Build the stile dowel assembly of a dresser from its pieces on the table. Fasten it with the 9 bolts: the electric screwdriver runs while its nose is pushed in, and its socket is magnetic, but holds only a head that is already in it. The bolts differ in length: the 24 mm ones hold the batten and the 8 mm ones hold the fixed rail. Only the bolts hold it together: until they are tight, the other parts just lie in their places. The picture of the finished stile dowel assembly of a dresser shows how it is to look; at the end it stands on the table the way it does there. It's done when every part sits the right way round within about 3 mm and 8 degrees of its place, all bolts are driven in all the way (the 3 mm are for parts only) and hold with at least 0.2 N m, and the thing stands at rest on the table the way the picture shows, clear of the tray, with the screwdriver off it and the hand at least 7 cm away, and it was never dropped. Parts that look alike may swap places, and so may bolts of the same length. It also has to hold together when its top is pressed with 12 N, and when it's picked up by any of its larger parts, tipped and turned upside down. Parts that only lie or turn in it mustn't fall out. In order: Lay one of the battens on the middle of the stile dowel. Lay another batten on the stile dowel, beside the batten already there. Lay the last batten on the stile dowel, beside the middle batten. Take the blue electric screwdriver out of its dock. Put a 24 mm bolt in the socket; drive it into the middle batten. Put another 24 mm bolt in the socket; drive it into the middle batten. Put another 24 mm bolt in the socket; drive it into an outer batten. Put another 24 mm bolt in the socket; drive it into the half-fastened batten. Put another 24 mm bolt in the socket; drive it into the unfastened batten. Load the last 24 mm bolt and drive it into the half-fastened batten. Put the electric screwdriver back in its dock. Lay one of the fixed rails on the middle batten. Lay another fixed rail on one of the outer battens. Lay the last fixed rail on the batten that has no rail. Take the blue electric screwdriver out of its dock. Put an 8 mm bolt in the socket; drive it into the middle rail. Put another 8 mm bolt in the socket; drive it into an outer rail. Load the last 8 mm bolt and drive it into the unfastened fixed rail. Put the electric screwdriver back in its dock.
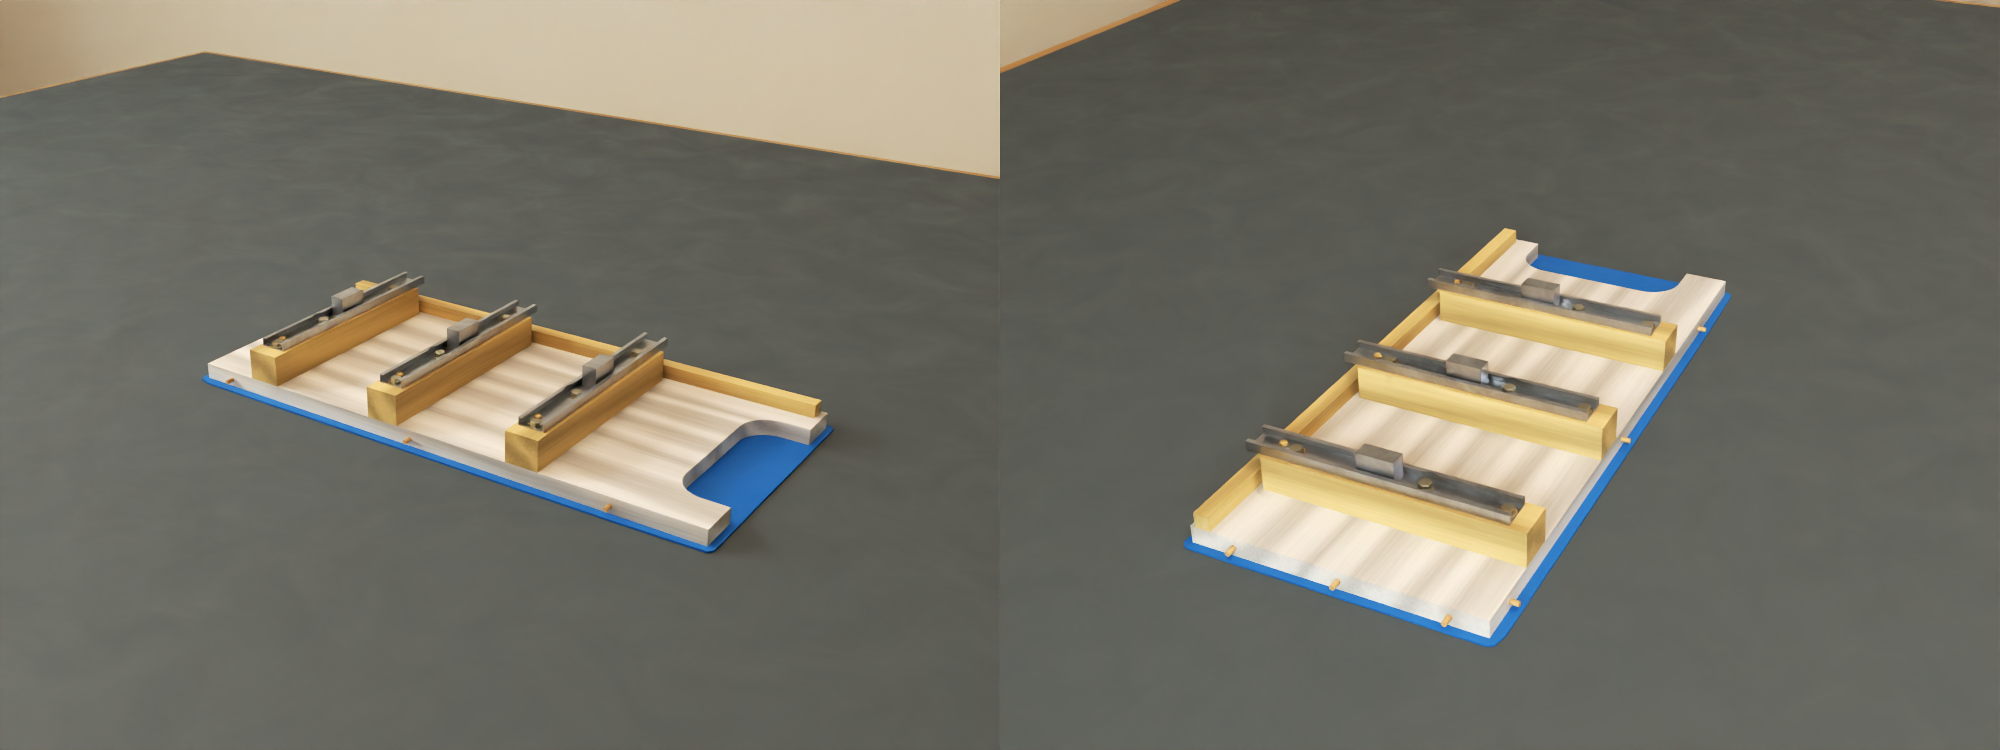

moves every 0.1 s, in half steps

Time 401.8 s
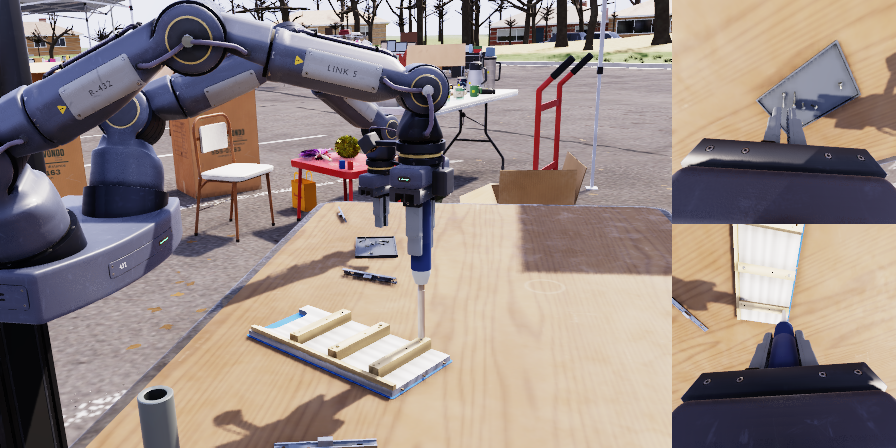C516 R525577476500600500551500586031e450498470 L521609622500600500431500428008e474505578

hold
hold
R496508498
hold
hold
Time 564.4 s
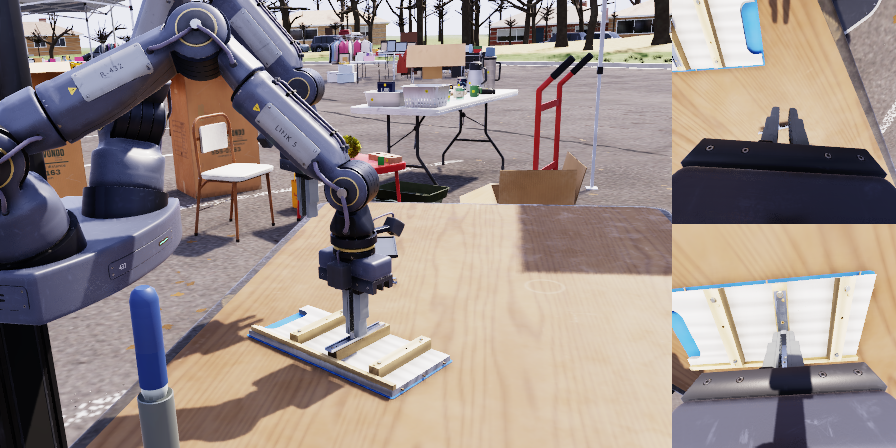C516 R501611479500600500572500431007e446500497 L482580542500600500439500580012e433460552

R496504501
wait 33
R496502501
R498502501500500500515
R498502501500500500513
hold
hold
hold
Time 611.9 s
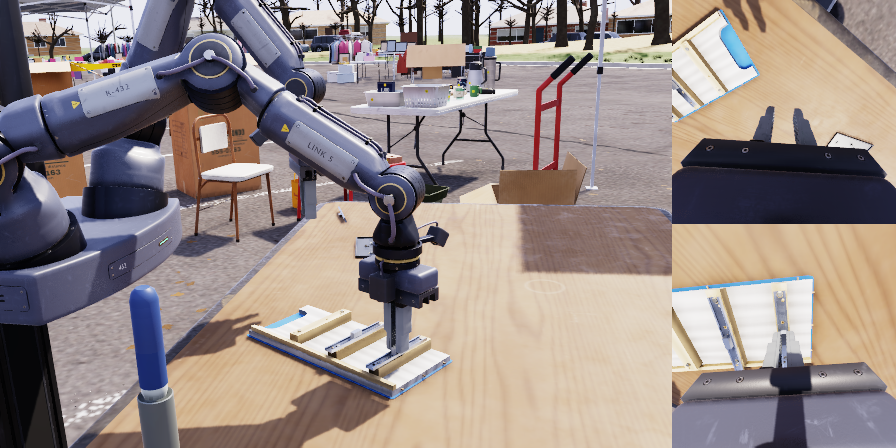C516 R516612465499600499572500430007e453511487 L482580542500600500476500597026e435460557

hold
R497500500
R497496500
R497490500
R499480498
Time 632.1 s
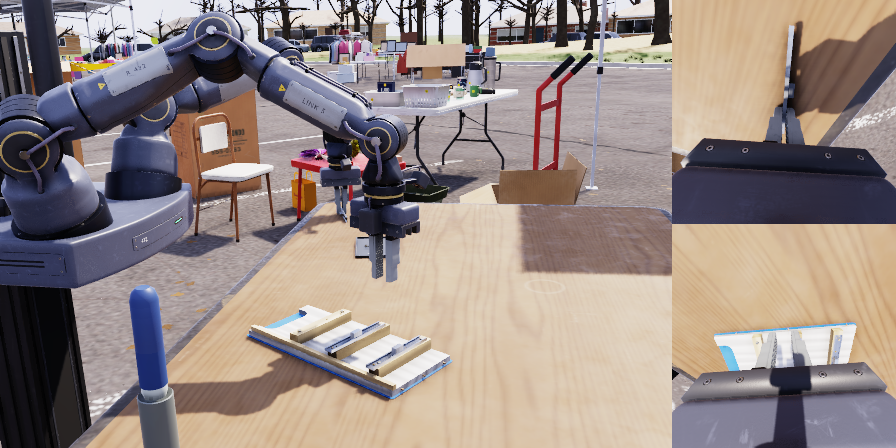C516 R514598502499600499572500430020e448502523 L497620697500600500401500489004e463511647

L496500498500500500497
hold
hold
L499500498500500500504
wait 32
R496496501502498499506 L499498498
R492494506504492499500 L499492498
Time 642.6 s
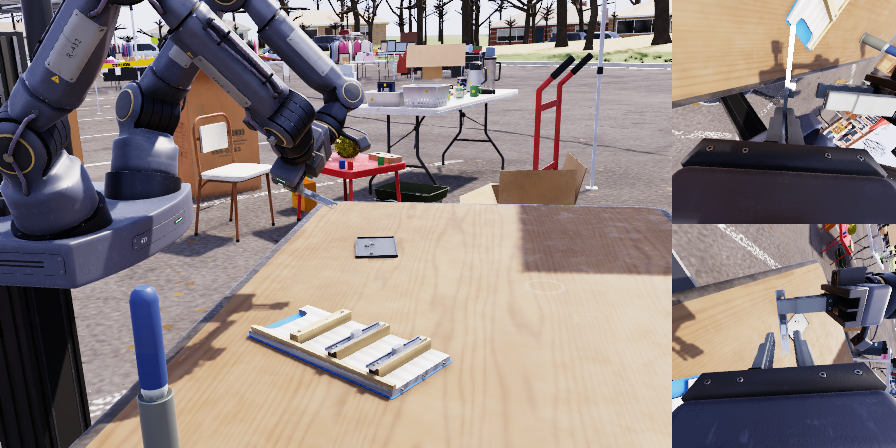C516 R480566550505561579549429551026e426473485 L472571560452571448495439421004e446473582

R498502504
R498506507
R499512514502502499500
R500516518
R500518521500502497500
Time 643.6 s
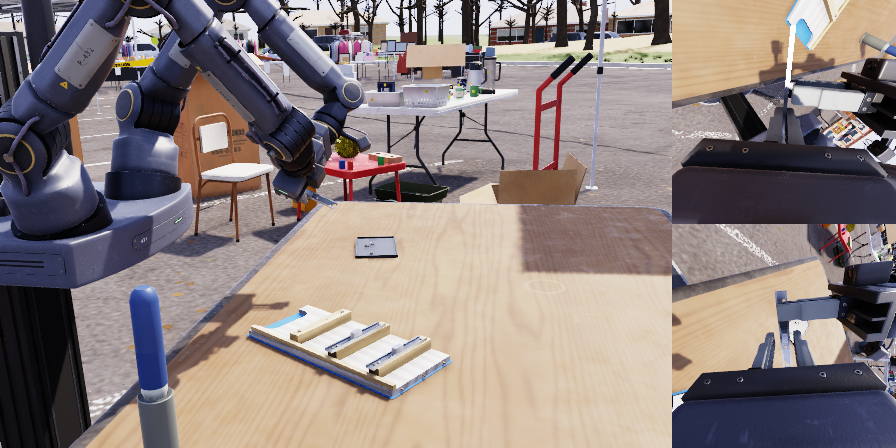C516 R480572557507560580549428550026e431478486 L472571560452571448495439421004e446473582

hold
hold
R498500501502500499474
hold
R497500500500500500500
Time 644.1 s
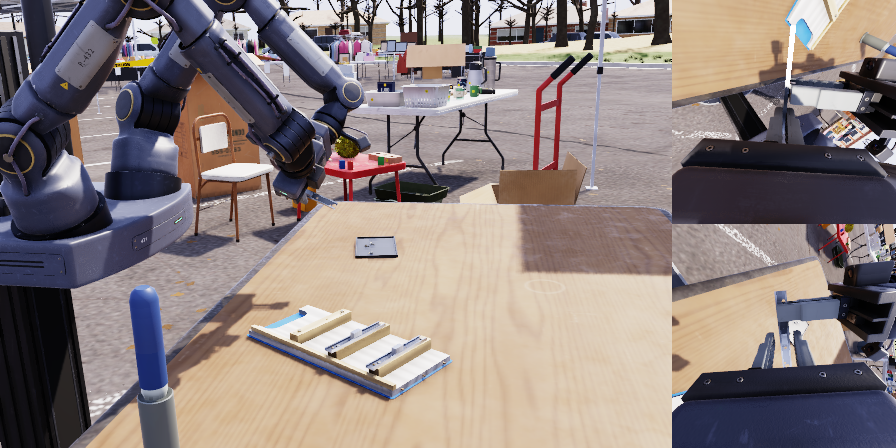C516 R480572557507559580548428549026e431478486 L472571560452571448495439421004e446473582

R497498500
hold
hold
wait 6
L497498500502500499522
hold
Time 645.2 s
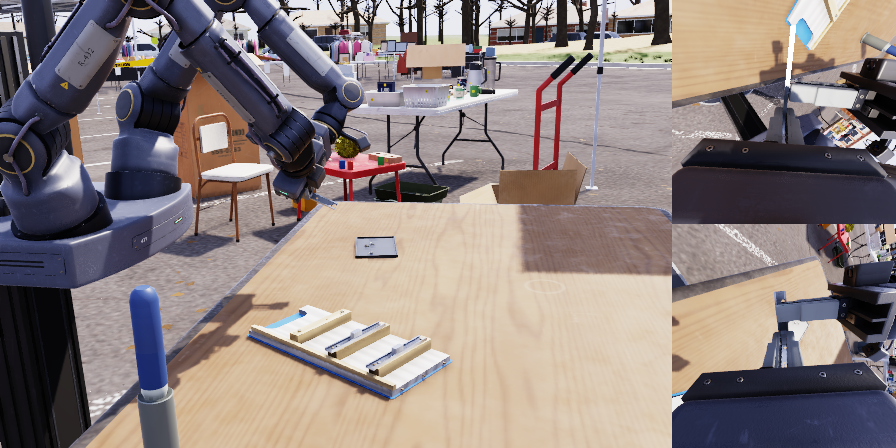C516 R480572557507560580549428549007e431478486 L472571560452571449495439421004e446472582

L497498500500500500500
L498498501
hold
hold
hold
L500496503
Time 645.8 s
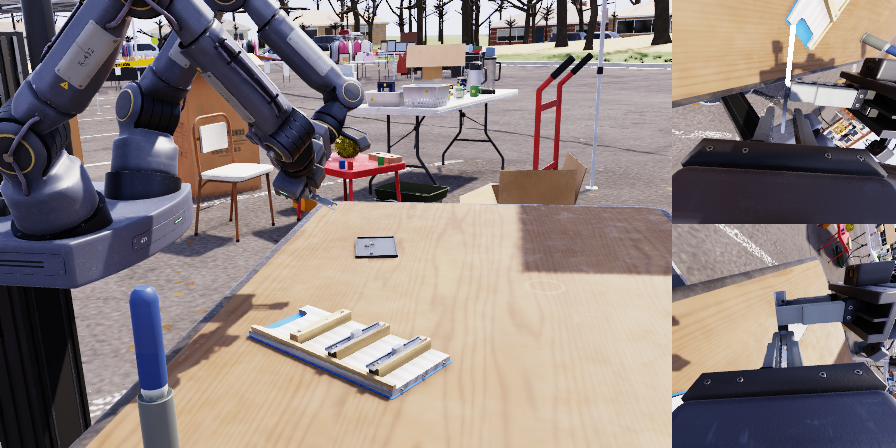C516 R480572557507560580548428550007e431478486 L472571560451571449495439421026e446472582

L502492506
L509484511
L515474518
R499502493497498497500 L519472523499504496500
R500506482492494494500 L518476524495512488500
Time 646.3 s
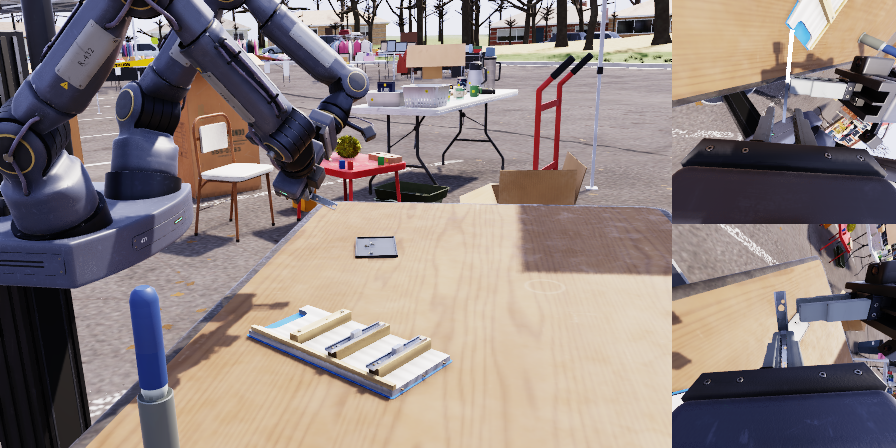C516 R480573556507561579547428551007e431478486 L475566564452572449492439421026e446471584

R502516462482484484500 L514486523494524477500
R502526443472474476500 L508498519492534468500
R503538425464466470500 L504508515489544459500
R507544411458458465500 L502516512488552455500
R507544406456452466500 L499518511491554455500
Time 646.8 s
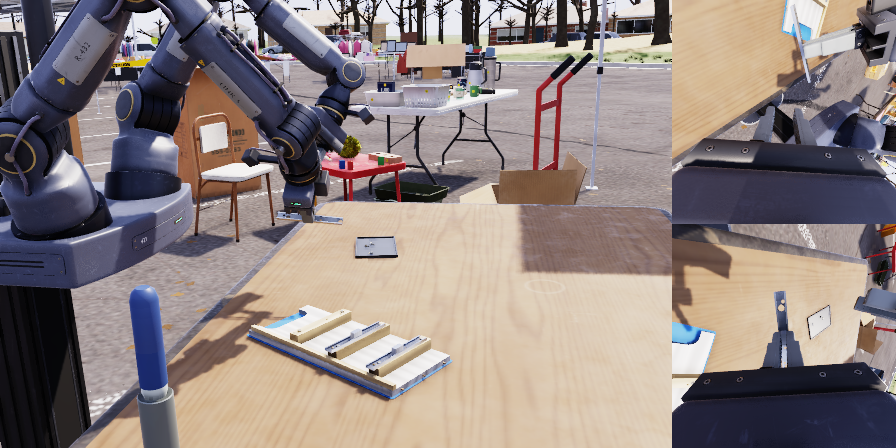C516 R481580541504577564517437575007e430476488 L478566568459580457452441435026e443468588

R505544400453448469500 L499518511491558455500
R504544398454446473500 L499516514493560457500
R506542401455446477500 L500516513495560460500
R508542400456442482500 L502516514496562461500
R508542400457440486500 L500516513499564464500e484490500
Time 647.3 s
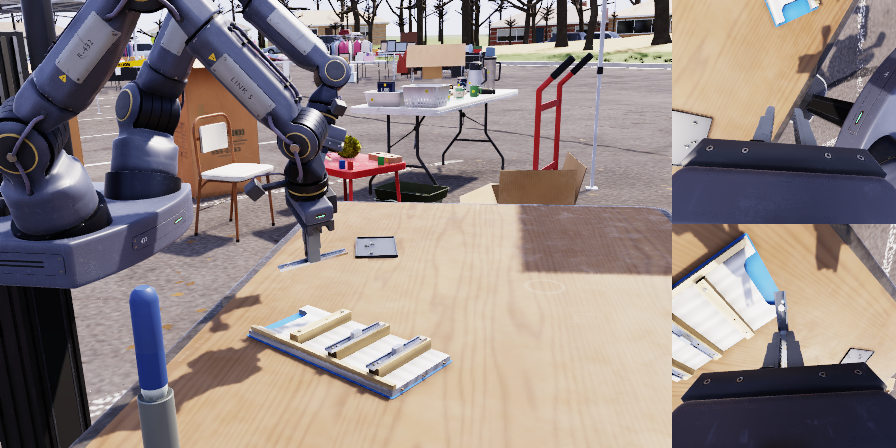C516 R484593512500596527459476588007e431477491 L478572572473592472407468482026e438463591

R506542407458444491500 L502516514500564466500
R505542415462450495500 L503516513503564469500
R503540432469460497500e525524526 L502516514506566469500
R502536452480472498500 L502516514507566471500
R499526477489486499500 L500514513508566475500
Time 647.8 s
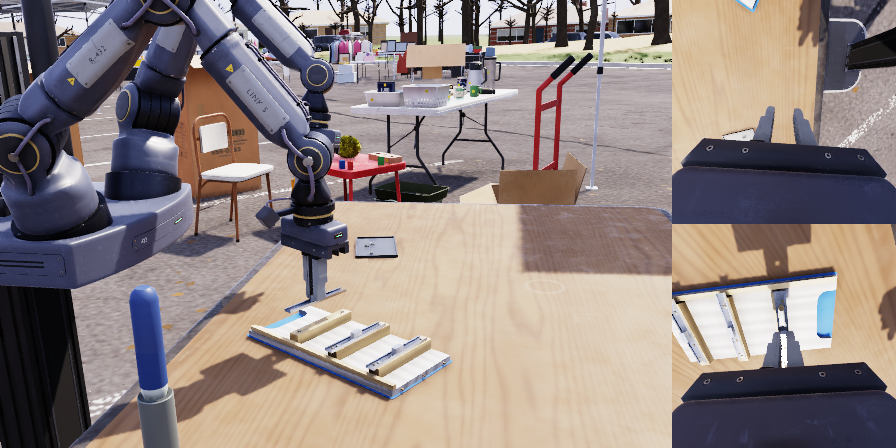C516 R485603494499600501429498570007e437482496 L479576575487598487408493538026e434461592

R499520490 L502516512509568477500
L499516511510564478500
L499512511512558483500
R497498503 L499506508508542488500
L499504506506526492500
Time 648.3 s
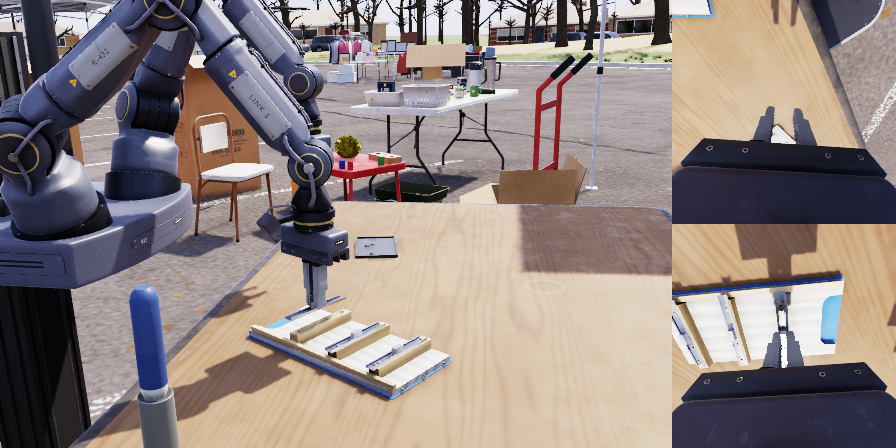C516 R485605494499600500428499570007e438484497 L480580578499600499437501577026e432460592

L500502503505514496500
hold
L498500501500500500500
hold
hold
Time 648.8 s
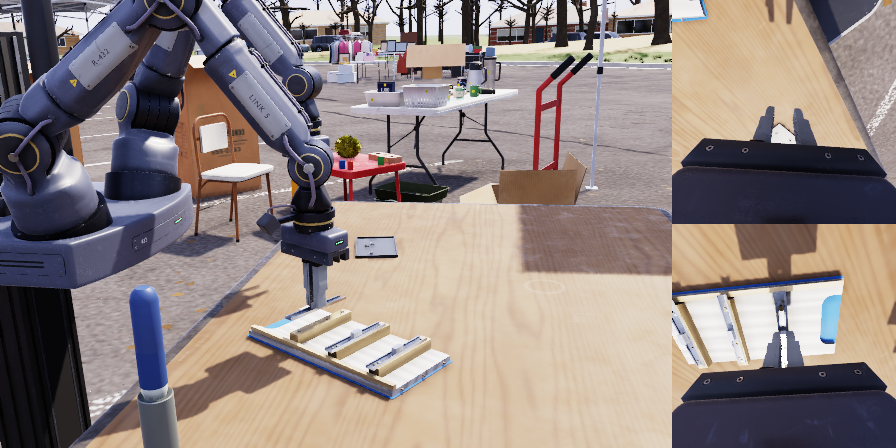C516 R485605494499600500428499570007e438484497 L480580578500600500439500580026e432460591

hold
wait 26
R500504500
R500510500502498499500
R497518500
R497520500500498497500
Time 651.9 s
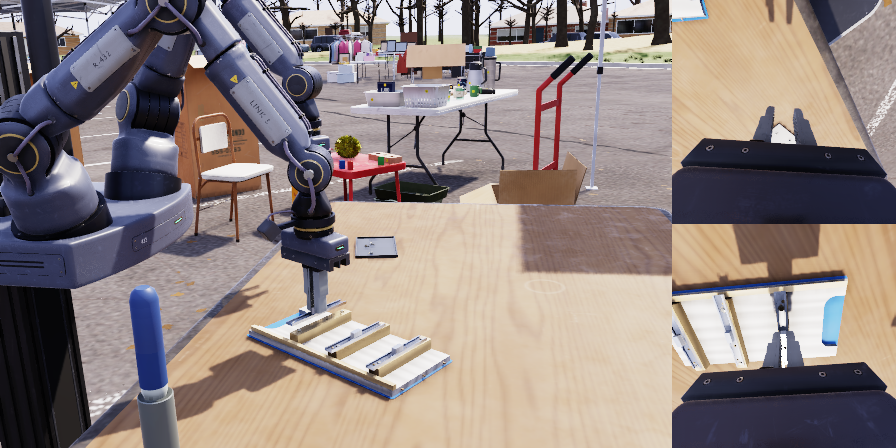C516 R485607494499600500428499569007e439485496 L480580578500600500439500580026e432460591

R497518500
R498514501
R497510500
R497508500
R497506500
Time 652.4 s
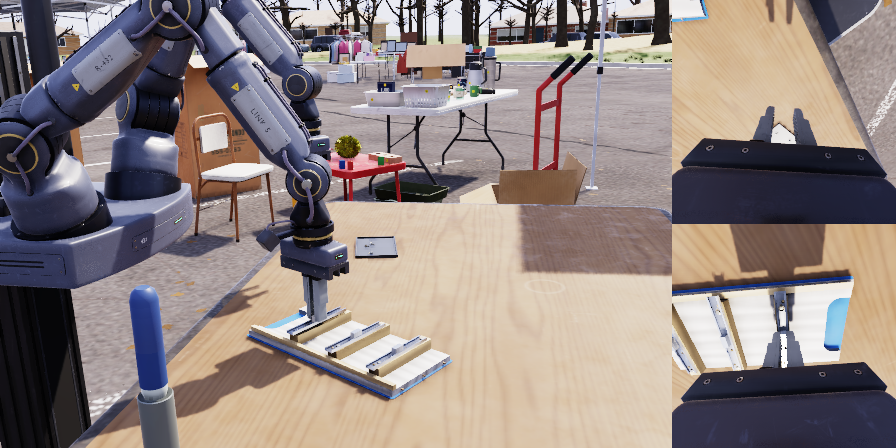C516 R485611494501600501427500569007e441487495 L480580578500600500439500580026e432460591

R496508498
R495508497498498501500
R495506497498496501500
hold
hold
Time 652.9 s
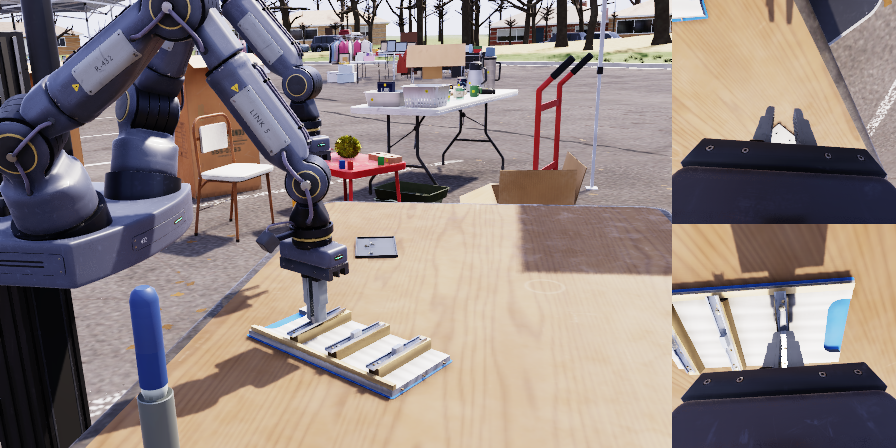C516 R485611494501600501427500568007e441487495 L480580578500600500439500580026e432460591

R495506497498502501500
R495506497498508501500
R496506498
R496504501
R497504503501496502500
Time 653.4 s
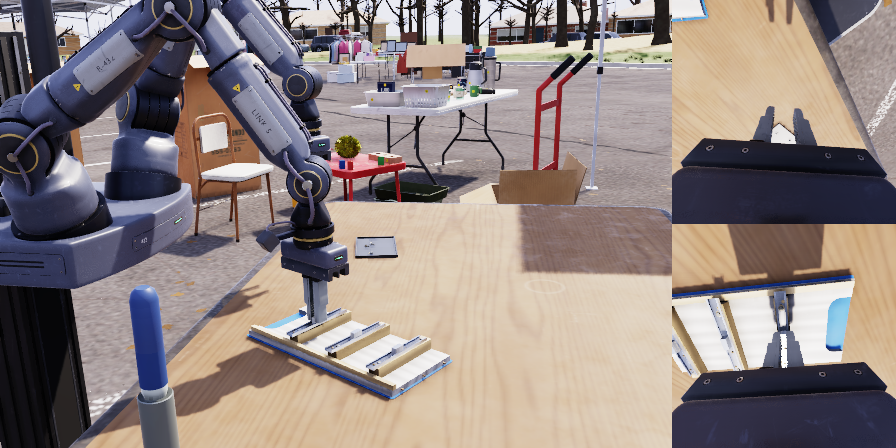C516 R485612494500600500429501570007e441488496 L480580578500600500439500580026e432460591

R498504504501492502500
R498504504500492500500
hold
R497504503500500500500
R497504503502506499500
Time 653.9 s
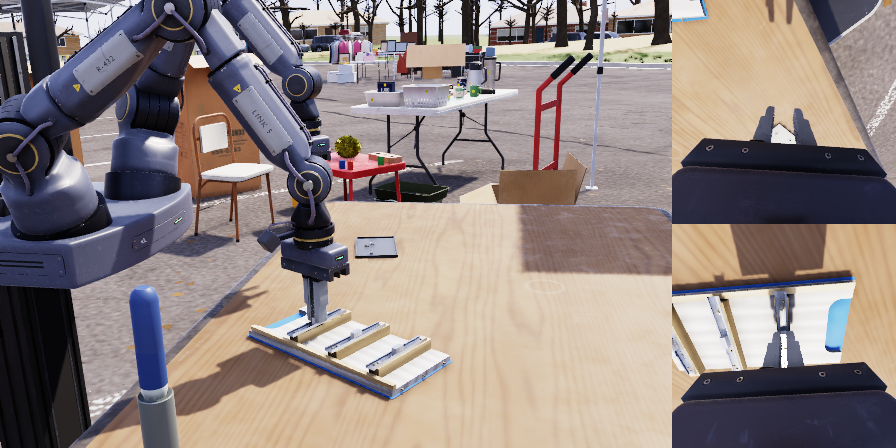C516 R485612494500600499427500569007e441488496 L480580578500600500439500580026e432460591

R496504501502506499500
R494504499
R494504499501498502500
R493504498501494502500
hold
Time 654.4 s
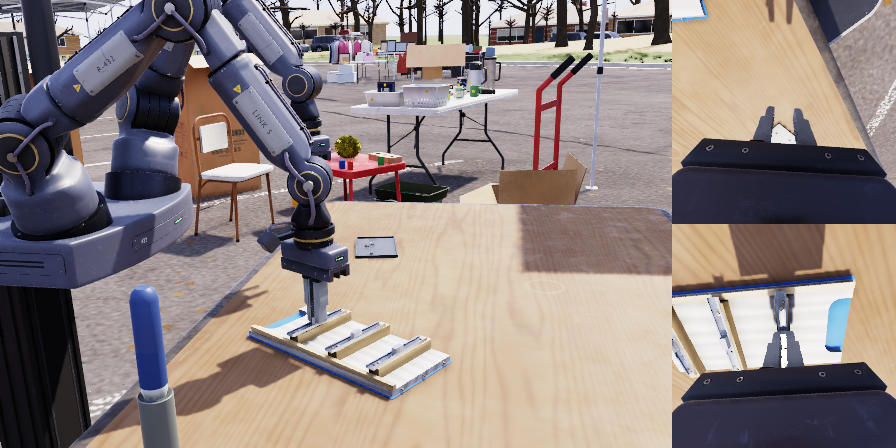C516 R485612494500600500428500569007e441488496 L480580578500600500439500580026e432460591

R494502499500498500500
R496502501500500500500
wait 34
R497502500500500500515
R497500500500500500513
hold
hold
hold
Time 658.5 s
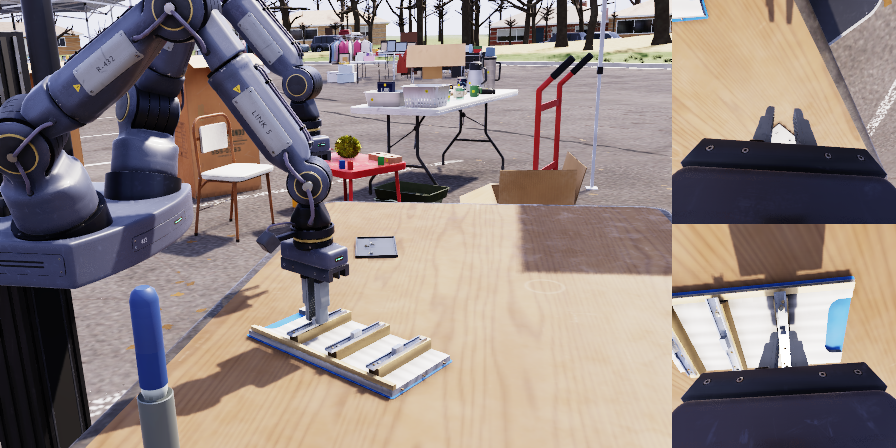C516 R485612494500600500428500569020e441488496 L480580578500600500439500580026e432460591

R498500501
R498498501
R498490501
R499478498
R499464498
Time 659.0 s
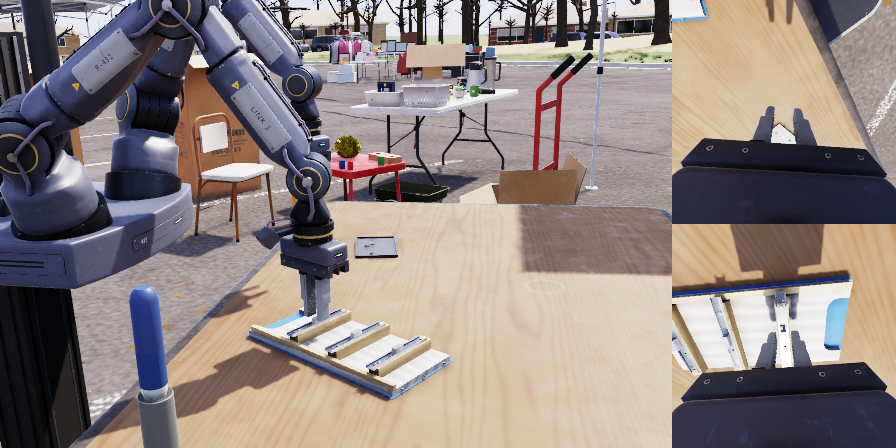C516 R485610494500600500428500569020e440487496 L480580578500600500439500580026e432460591

R497454500
R496448501
R497452500
R500464500
R498478501
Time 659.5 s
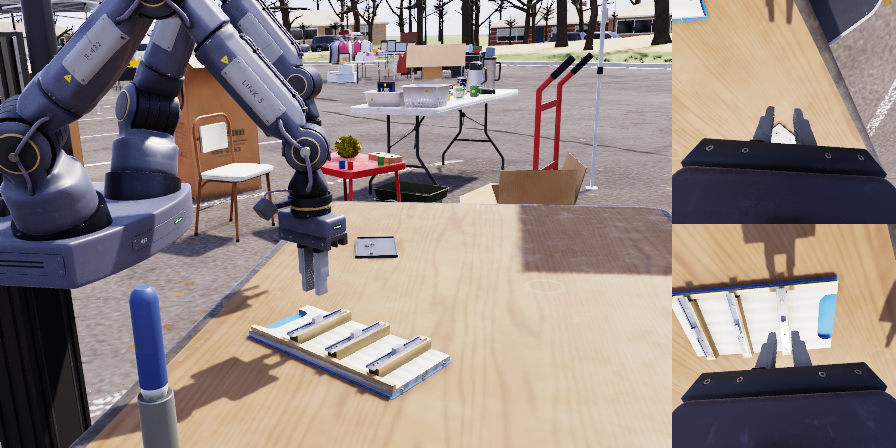C516 R485599494500600500428500569020e435480496 L480580578500600500439500580026e432460591

hold
hold
hold
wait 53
R499498498500500500540
R496496495500500500540
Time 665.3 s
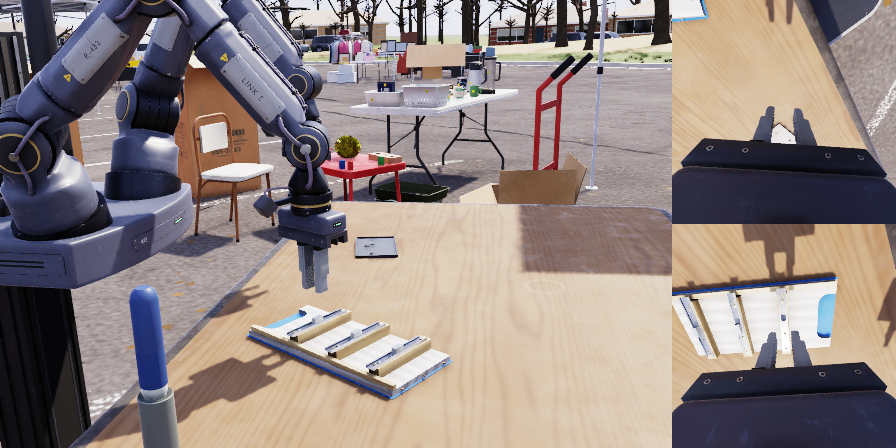C516 R485598493500600500428500569020e434479496 L480580578500600500439500580026e432460591

R491490486500500500540
R484482472500496500540
R476474452500494500532
R467466436500492500500
R463460424500490500500e461474460
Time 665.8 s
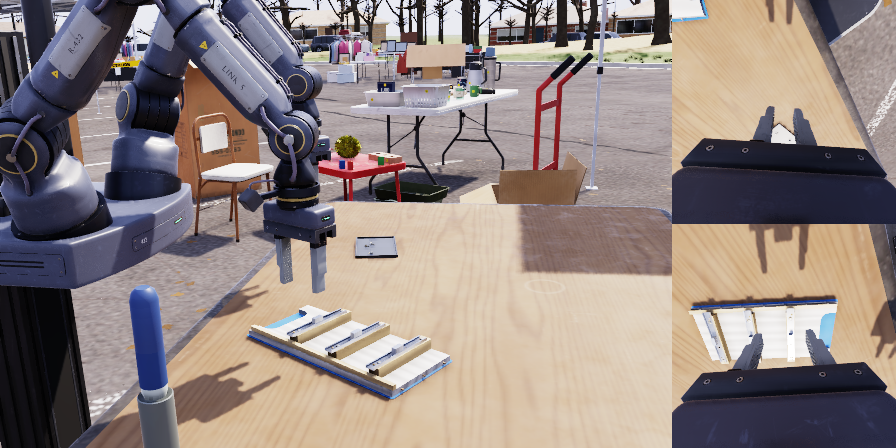C516 R480593484500600500425500567060e429475489 L480580578500600500439500580026e432460591

R459458420500490500500
R458458418500490500500
R456458417500490500500
R459456417500490500500
R459452414498490501500
